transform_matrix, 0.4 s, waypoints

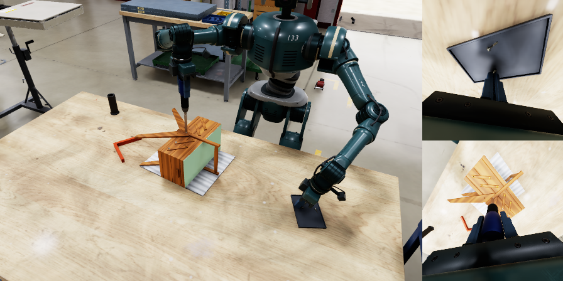R 495 -225 346, -1 0 -100, 56 83 0, 35. L 529 261 18, -4 -34 -94, 99 -11 0, 2. Base. Camera 1315 269 860, -72 -34 -61, -43 90 1
right matrix: -0.825 0.565 -0.007 0.495 0.565 0.825 0.002 -0.225 0.007 -0.003 -1.000 0.346; gripper: 0.035
left matrix: 0.100 0.994 -0.039 0.529 0.935 -0.108 -0.339 0.261 -0.341 -0.002 -0.940 0.018; gripper: 0.002
base: 0.000 0.000 0.000

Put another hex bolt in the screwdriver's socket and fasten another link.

right matrix: -0.825 0.565 -0.007 0.495 0.565 0.825 0.001 -0.225 0.006 -0.003 -1.000 0.347; gripper: 0.001
left matrix: 0.101 0.994 -0.038 0.527 0.935 -0.108 -0.339 0.272 -0.341 -0.001 -0.940 0.018; gripper: 0.000
